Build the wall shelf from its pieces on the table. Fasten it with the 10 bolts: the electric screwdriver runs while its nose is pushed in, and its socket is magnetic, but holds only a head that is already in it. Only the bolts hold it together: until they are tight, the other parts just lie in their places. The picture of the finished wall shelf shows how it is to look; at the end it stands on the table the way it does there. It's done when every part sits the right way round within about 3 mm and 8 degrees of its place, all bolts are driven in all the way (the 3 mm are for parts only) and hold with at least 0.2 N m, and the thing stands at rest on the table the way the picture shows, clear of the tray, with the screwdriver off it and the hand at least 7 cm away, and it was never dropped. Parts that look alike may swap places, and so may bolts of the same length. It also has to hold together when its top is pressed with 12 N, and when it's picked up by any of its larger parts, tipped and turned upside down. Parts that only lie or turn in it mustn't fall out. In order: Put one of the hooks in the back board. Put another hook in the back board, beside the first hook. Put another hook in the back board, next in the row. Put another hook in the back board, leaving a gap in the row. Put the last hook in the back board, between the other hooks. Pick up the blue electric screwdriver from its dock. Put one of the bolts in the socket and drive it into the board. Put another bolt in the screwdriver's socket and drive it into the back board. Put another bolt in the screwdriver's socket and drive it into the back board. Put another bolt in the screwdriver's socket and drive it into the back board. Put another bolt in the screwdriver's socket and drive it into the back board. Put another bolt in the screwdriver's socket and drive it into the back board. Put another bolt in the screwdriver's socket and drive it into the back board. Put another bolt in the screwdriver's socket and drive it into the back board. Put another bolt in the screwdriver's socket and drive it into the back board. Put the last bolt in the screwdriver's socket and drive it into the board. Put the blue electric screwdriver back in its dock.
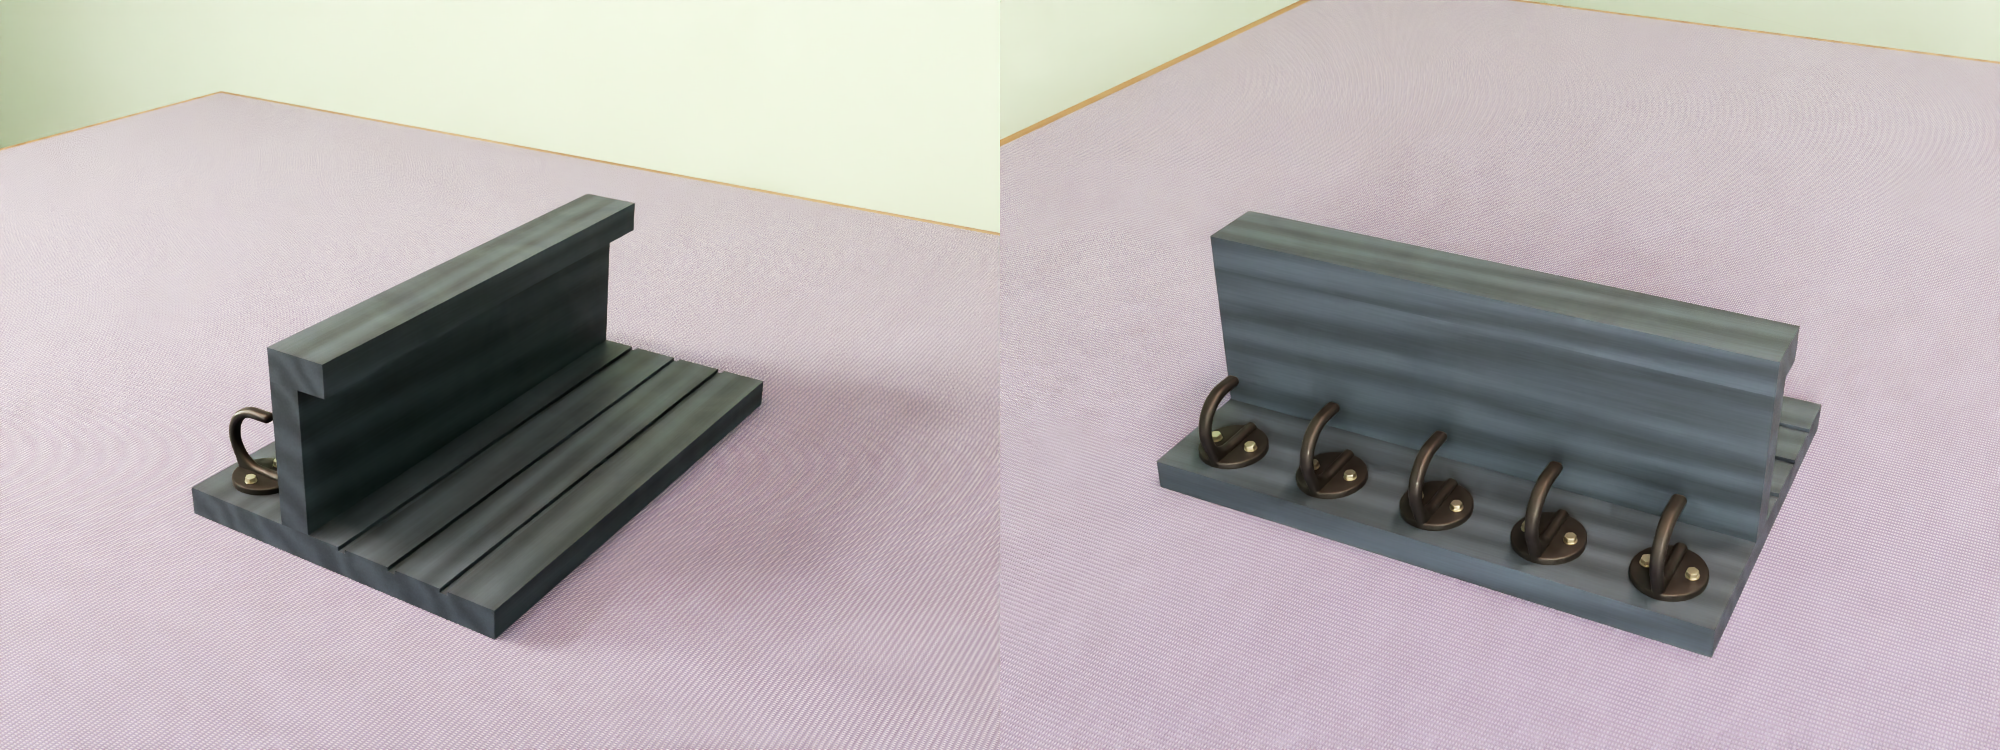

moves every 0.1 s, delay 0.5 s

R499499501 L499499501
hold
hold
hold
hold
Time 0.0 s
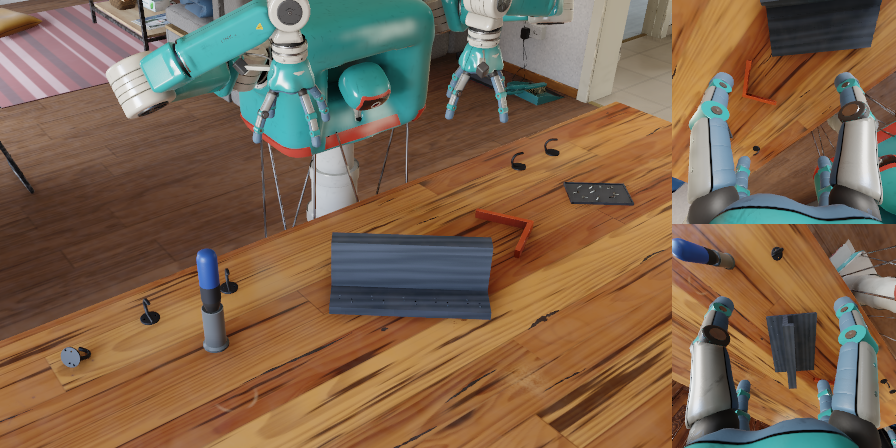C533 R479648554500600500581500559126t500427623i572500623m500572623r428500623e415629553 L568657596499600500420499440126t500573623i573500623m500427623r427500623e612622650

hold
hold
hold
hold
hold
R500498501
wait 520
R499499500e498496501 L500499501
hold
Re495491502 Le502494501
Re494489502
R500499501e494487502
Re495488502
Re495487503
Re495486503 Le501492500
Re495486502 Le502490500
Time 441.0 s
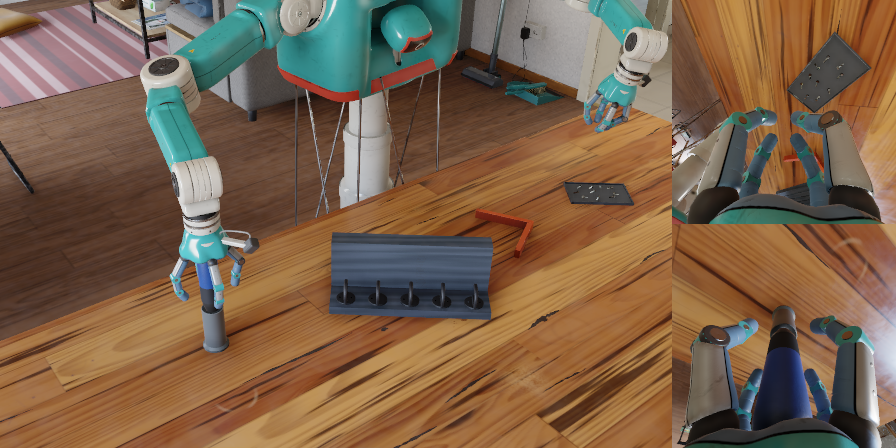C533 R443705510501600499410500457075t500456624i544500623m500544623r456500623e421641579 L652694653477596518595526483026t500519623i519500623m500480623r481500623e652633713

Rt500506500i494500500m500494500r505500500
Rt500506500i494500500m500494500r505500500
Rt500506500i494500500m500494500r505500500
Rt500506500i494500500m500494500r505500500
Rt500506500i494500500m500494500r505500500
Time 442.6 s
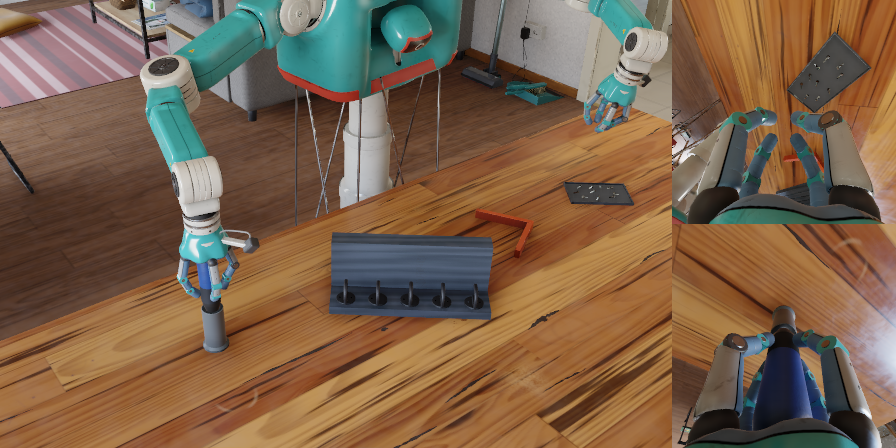C533 R443705510501600500410501457031t500478624i522500624m500522624r477500624e421641579 L652694652477596518595526483026t500519623i519500623m500480623r481500623e652633713

hold
hold
hold
hold
hold
hold
hold
hold
hold
hold
hold
hold
hold
hold
hold
hold
hold
hold
hold
hold
hold
hold
Rr541500466
hold
hold
hold
Rm500458465
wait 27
Lt500502501i502500501m500499501r498500501
Lt500512504i517500504m500488503r483500504
Lt500530505i540500503m500470504r460500503
Lt500541502i558500494m500456501r442500494
Lt500538497i559500483m500458497r441500483
Lt500526495
Rt500532478 Lm500487496r479500487
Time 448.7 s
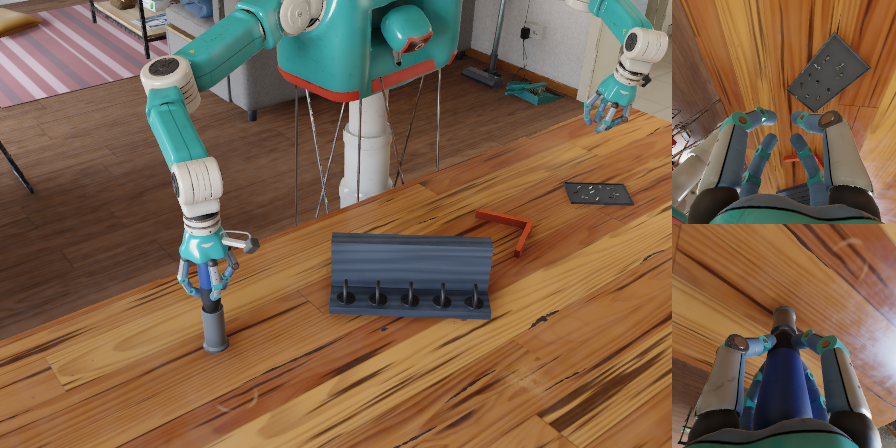C533 R443705510501600500410501457028t500480623i520500623m500521623r478500622e421641579 L652694652477596518595526483028t500521623i521500624m500479624r479500624e652633713

Li509500493r491500493
Lt500501499r495500496
hold
hold
Li501500499
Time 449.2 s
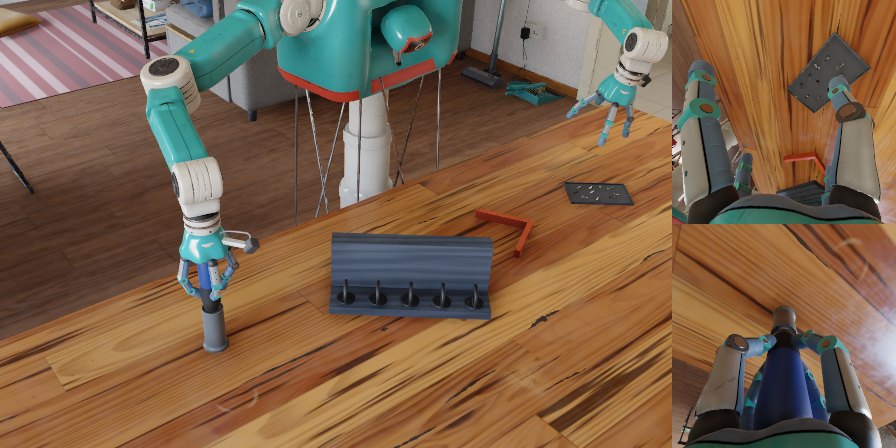C533 R443705510501600500410501457028t500480623i520500623m500521623r478500622e421641579 L652694652477596518595526483126t500570624i590500614m500430625r410500614e652633713

Rr541499466
Ri459499465r541499466
Ri459499465r541499466
Ri459499465r541499466
Ri459499465r541499466
Ri459499465r541499466
Ri459499465r541499466
Ri459499465r541499466
Ri459499465r541499466
Ri459499465
Ri459499465
Ri459499465
Ri459499465
Ri459499465
Ri459499465
Ri459499465r541499465
Ri459499465r541499465
Ri459499465r541499465
Ri459499465r541499466
Ri459499465r541499466
Rr541499465
Rm501458465r541499465
Rm501458465r541499465
Rm501458465r541499465
Rm501458465r541499465
Ri459499464m501458465r541499465
Ri459499464m501458465r541499465
Ri459499464m501458465r541499465
Ri459499465m501458465r541499465
Ri459499465m501458465r541499465
Ri459499464m501458465r541499465
Ri459499464m501458465r541499465
Ri459499464m501458465r541499465
Ri459499465m501458465r541499465
Ri459499465m501458465r541499465
Ri459499464m501458465r541499465
Ri459499464m501458465r541499465
Ri459499464m501458465r541499465
Ri459499464m501458465r541499465
Ri459499464m501458465r541499465
Ri459499464m501458465r541499465
Ri459499464m501458465r541499465
Ri459499464m501458465r541499465
Ri459499464m501458465r541499465
Ri459499464m501458465r541499465
Ri459499464m501458465r541499465
Ri459499464m501458465r541499465
Ri459499464m501458465r541499465
Ri459499464m501458465r541499465
Ri459499464m501458465r541499465
Ri459499464m501458465r541499465
Ri459499464m501458465r541499465
Ri459499464m501458465r541499465
Ri459499464m501458465r541499465
Ri459499464m501458465r541499465
Ri459499464m501458465r541499465
Ri459499465r541499465
Ri459499465r541499465
Ri459499465r541499465
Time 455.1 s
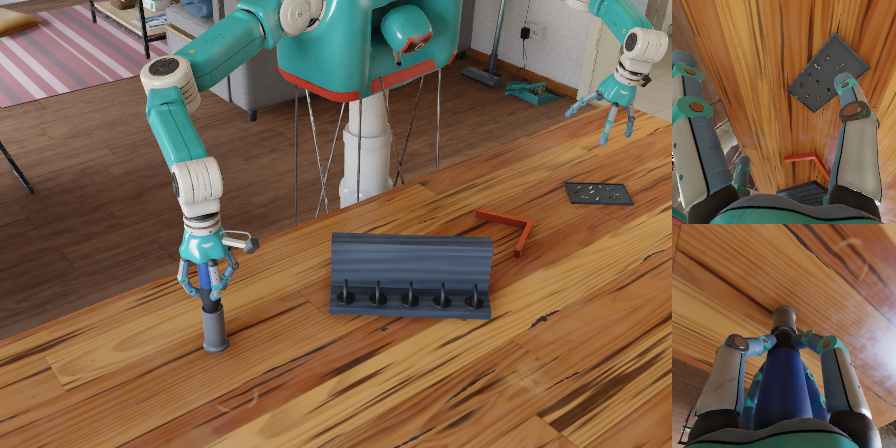C533 R443705510501600500410501457028t500479623i520500623m500521623r478500622e421641579 L652694652477596518595526483126t500572623i596500608m500427623r403500608e652633713

Ri459499465r541499465
Ri459499465r541499465
Ri459499465m501458466r541499465
Ri459499465m501458466r541499465
Ri459499464m501458465r541499464
Ri459499464m501458465r541499464
Ri459499465m501458466r541499465
Ri459499464m501458465r541499465
Ri459499464m501458465r541499465
Ri459499465m501458466r541499465
Ri459499465m501458466r541499465
Ri459499465m501458466r541499465
Ri459499465m501458466r541499465
Rt500532479i459499465m501458466r541499465
Ri459499465m501458466r541499465
Ri459499464m501458465r541499464
Ri459499464m501458465r541499464
Ri459499465m501458466r541499465
Ri459499465m501458466r541499465
Ri459499465m501458466r541499465
Ri459499464m501458465r541499464
Ri459499464m501458465r541499464
Ri459499465m501458466r541499465
Ri459499465m501458466r541499465 Lt500498500m500502500
R499491500i459499464m501458465r541499464 L499501500499503500500t500489500m500511500
R499481500i459499464m501458465r541499464 L498505499497507500500t500488500m500511500
R500469500i459499464m501458465r541499464 L497508499496510500500t500489500m500510500
R501462501i459499464m501458465r541499464 L497509500495511500500t500493500m500510500
R500459500i459499464m501458465r541499464 L496510499495513499500t500495500m500510500
R499460500i459499464m501458465r541499464 L495510498495515499500t500495500m500510500
R501463501500498500500i459499464m501458465r541499464 L494512498494517499500t500494500m500510500
R504467502501494499500i459499464m501458465r541499464 L495513499494518499500t500493500m500510499
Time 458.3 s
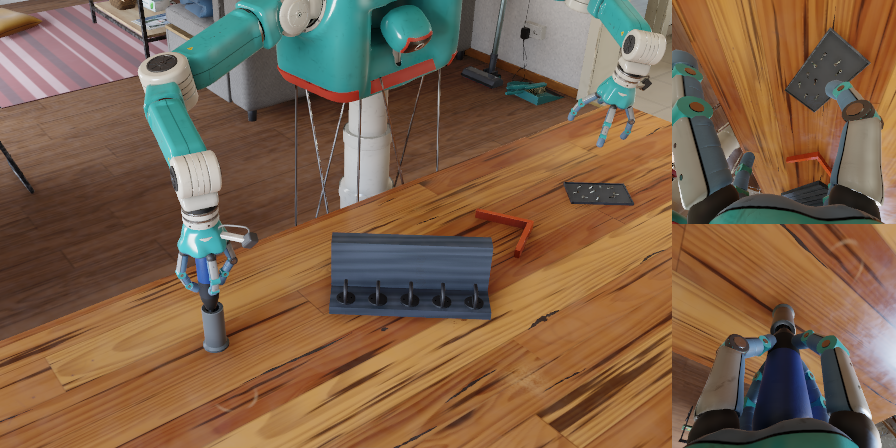C533 R443701510501600500410500457028t500480623i520500623m500521623r478500622e421639579 L652696652478596517594526475110t500561623i596500608m500438624r403500608e652633713

R513474506503483498500i459499464m501458465r541499464 L495514499494518499500t500493500m500511496
R524482511505471496500i459499464m501458465r541499464 L495515498494519499500t500493500m500511492
R532489514506463494500i459499464m501458465r541499464 L494516498494520498500t500493499m500513489
R534491515506459493500i459499464m501458465r541499464 L494516498494520498500t500493496m500511491
R534491515505459491500i459499464m501458465r541499464 L494516498494520498500t500491493m500511495
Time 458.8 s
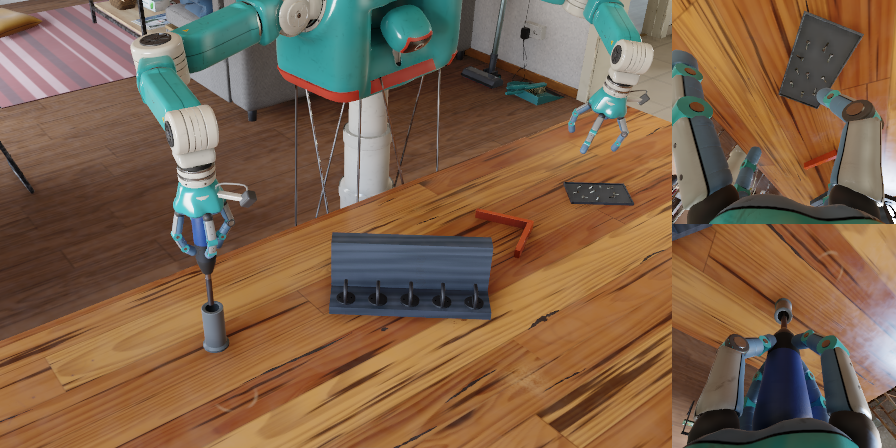C533 R443681510501600500411501455028t500480623i520500623m500521623r479500622e418629579 L650703651484598513583521448087t500552623i596500608m500452624r403500608e651636714

R534491515505459490500i459499464m501458465r541499464 L493516499495520497500t500489490m500510498
R535491516504459489500i459499464m501458465r541499464e512499491 L493515499495519497500t500488491m500513499
R535491516504460487500i459499464m501458465r541499464e511495491 L494514498496518498500t500491495m500512500
R535492516503460486500i459499464m501458465r541499464e512496491 L495514499497516498500t500493498m500510500
R535494515502461485500i459499464m501458465r541499465e514502491 L495514499497513498500t500495500m500505500
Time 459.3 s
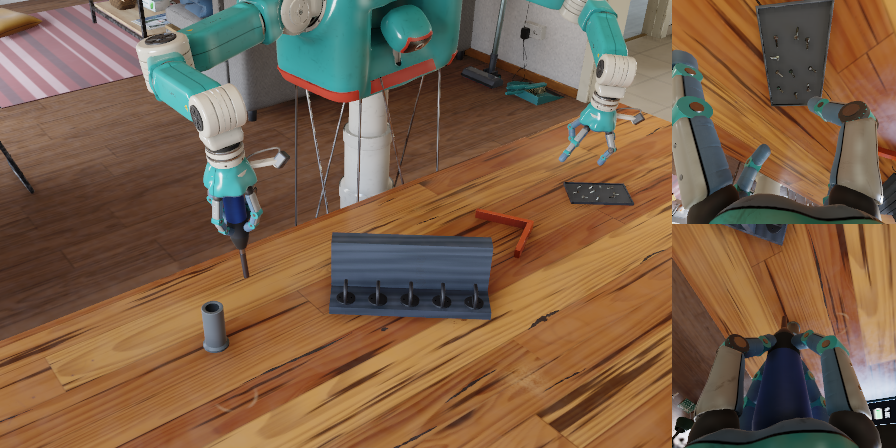C533 R459674516507599512455514412028t500480623i520500623m500521623r479500622e422628576 L647713649490599507558512419057t500541621i596500608m500470612r403500608e650640715

R535494513501461483500i459499464m501458465r541499465e516502490 L496512498497511498500t500495500m500503500
R534496513501461483500i459499464m501458465r541499464e517506490 L496513499498509498500t500495500m500504500
R534494513500462482500i459499464m501458465r541499464e517504490 L497511497499506498500t500488500m500504500
R534494514500462480500i459499464m501458465r541499464e517505491 L496510498499505499500t500487500
R535494515500463479500i459499464m501458465r541499465 L496510499t500496497i499500501m500507495r501500501
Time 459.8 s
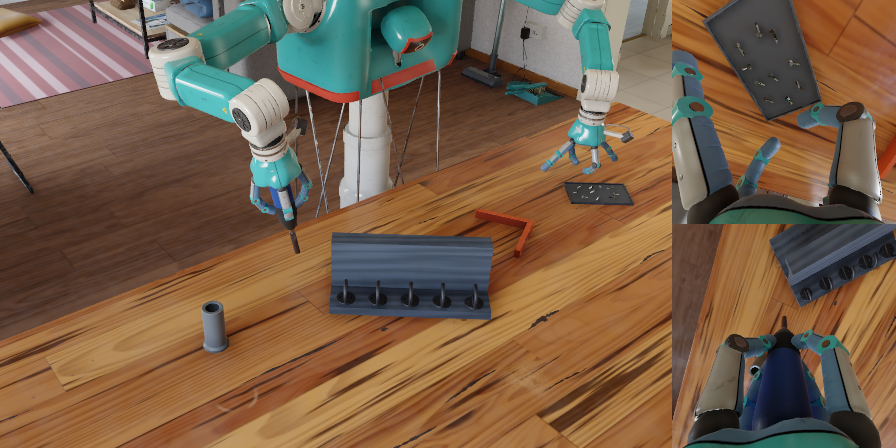C533 R479671525515595527533521408028t500480623i520500623m500521623r479500622e428628571 L644722648496600502528503404026t500526611i596500608m500486612r403500608e649645715

R536496515499464478500i459499464m501458465r541499465e520507492 L496511500500502500500t500492492i496500503m500516487r503500503
R536496515498465476500i459499464m501458465r541499464 L497509499500501500500t500488488i495500504m500521480r506500505
R535496515497465475500i459499464m501458465r541499464 L498506499t500489492i495500504m500516486r506500505
R534496517497466475500i459499464m501458465r541499464e522514495 L499503500t500492495i495500504m500511491r506500505
R533496517496467474500i459499464m501458465r541499464e520507495 Lt500495497i495500504m500510492r505500504
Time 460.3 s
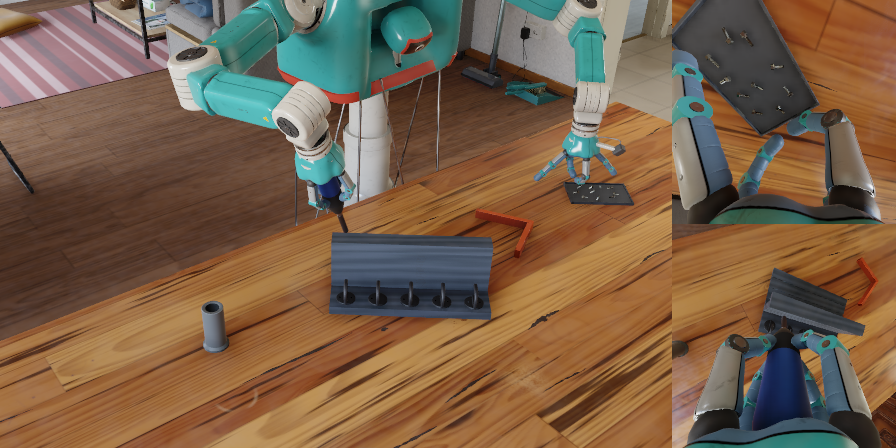C533 R498670533521588542590499456028t500480623i520500623m500521623r479500622e437630565 L642729646499600499514499401008t500512612i596500608m500490611r403500608e648648714

R534496516496468473500i459499464m501458465r541499464 Lt500503505i504500497m500492505r499500499
R534497515495469472500i459499465m501458466r541499465 Lt500501505i507500494m500492505r493500494
R534496515495469470500i459499465m501458466r541499465
R534495515494470470500i459499464m501458465r541499465 Lr493500494
R532493514494474471500i459499464m501458465r541499465 Lr497500497
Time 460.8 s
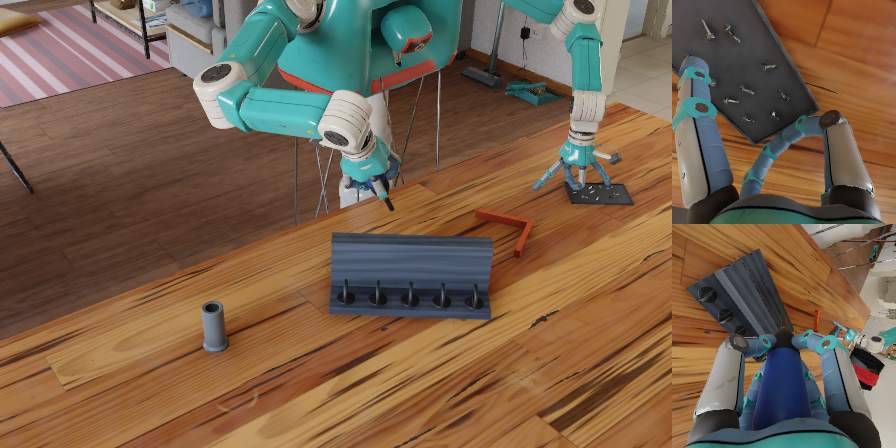C533 R518669542527579555588456520028t500480623i520500623m500521623r479500622e449637562 L641734646499600499513499401000t500508606i590500613m500499606r410500614e646651712

R530493512495477473500i459499464m501458465r541499464 Lr497500497
R523495509496482478500i459499464m501458465r541499464 Lr497500497
R516497507496487484500i459498465m501458466r541499465e513503501 Lr497500497
R508497505497493491500i459498464m501458465r541498465
Ri459498464m501458465r541498465 Lr497500497
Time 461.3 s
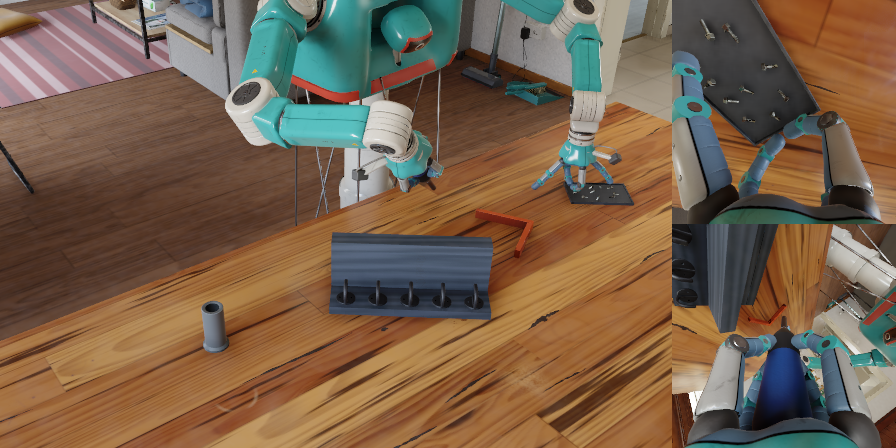C533 R537668550533568565528427562028t500480623i520500623m500521623r479500622e463645561 L641734646499600499513499401004t500509611i596500609m500491611r406500611e646651712

Ri459498464m501458465r541498465
R499498500i459498464m501458465r541498465
Ri459498464m502458465r541498465
Ri459498464m502458465r541498465
Ri459498464m502458465r541498465
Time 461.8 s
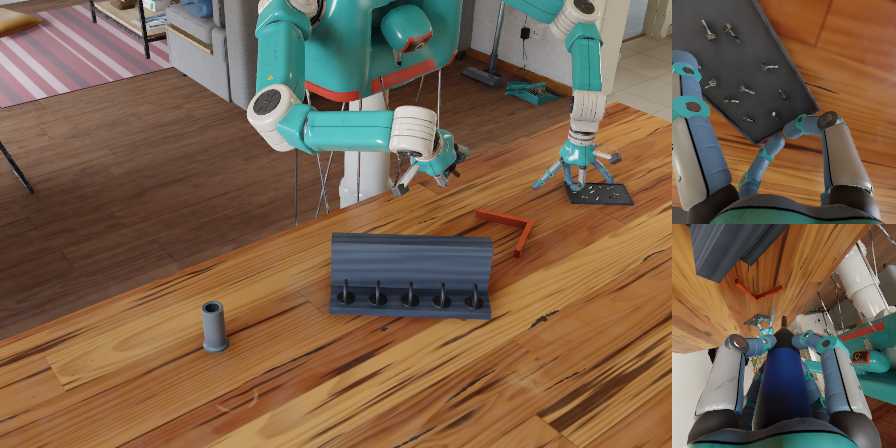C533 R547667554535562570489429569028t500480623i520500623m500521623r479500622e473648561 L641734646499600499513499401004t500509611i596500608m500491611r407500611e646651712

Ri459498464m502458465r541498464
Ri459498464m502458465r541498464
Ri459498464m502458465r541498465
Ri459498464m502458465r541498465
Ri459498464m502458465r541498465
Ri459498464m502458465r541498464
Ri459498464m502458465r541498464
Ri459498464m502458465r541498465
Ri458498464m502458465r541498465
Ri458498464m502458465r541498465
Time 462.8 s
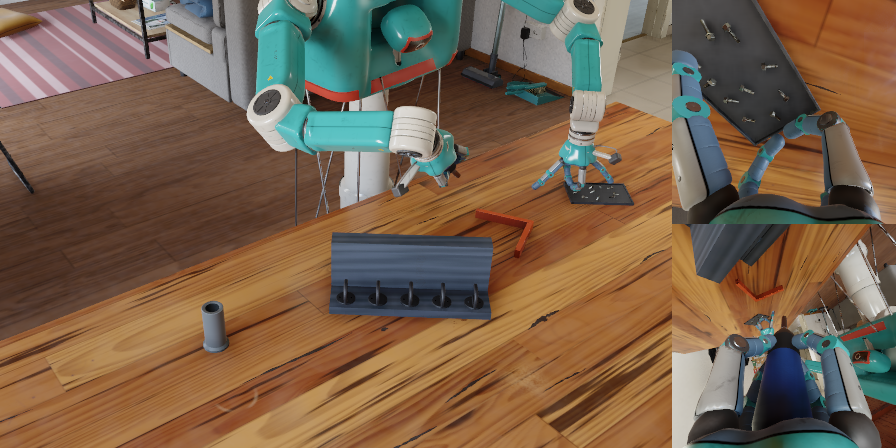C533 R547667554535562570489429569028t500480623i520500623m500521623r479500622e473648561 L641734646499600499513499401004t500509611i596500608m500491611r407500611e646651712

Ri458498464m502458465r541498464
Ri458498464m502458465r541498464
Ri458498464m502458465r541498464
Ri458498464m502458466r541498465 L500500501
Ri458498464m502458466r541498465 L502501501500501500500
Ri458498464m502458466r541498465 L503502501500502500500
Ri458498464m502458466r541498465 L503502501500502500500
Ri458498464m502458466r541498465 L503502502499502499500
Ri458498464m502458466r541498465 L503502502499502499500
Ri458498464m502458466r541498465 L502503502500502500500
Ri458498464m502458466r541498465 L501503501
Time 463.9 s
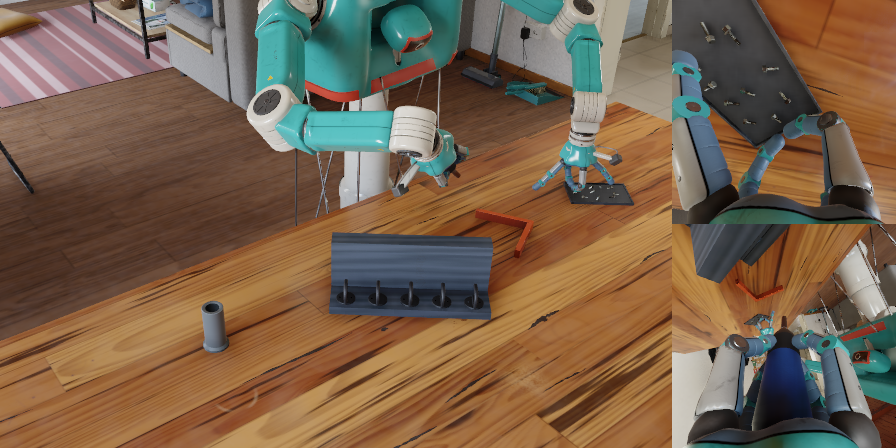C533 R547667554535562570489429569028t500480623i520500623m500521623r479500622e473648561 L642734646499600499512500401004t500509611i596500608m500491611r407500611e646651712

Ri458498464m502458466r541498465 L501502500
Ri458498464m502458466r541498465 L500501500
Ri458498464m502458466r541498465 L499501501
Ri458498464m502458466r541498465 L500502501
Ri458498464m502458466r541498465
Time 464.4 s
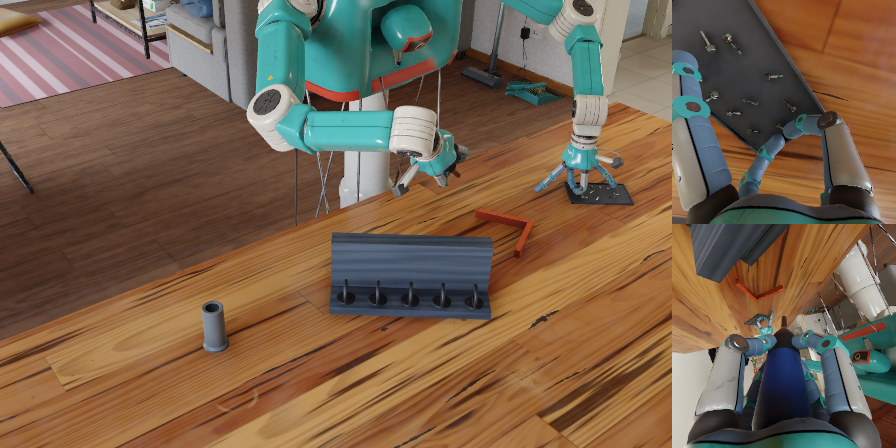C533 R547667554535562570489429569028t500480623i520500623m500521623r479500622e473648561 L643737646499600499508499400004t500509611i596500608m500491611r407500611e645652712

Ri458498464m502458466r541498465 L500501500
Ri458498464m502458466r541498465 L500498501
Ri458498464m502458466r541498465 Lt500501501
Ri458498464m502458466r541498465 Lt500501501
Ri458498464m502458466r541498465
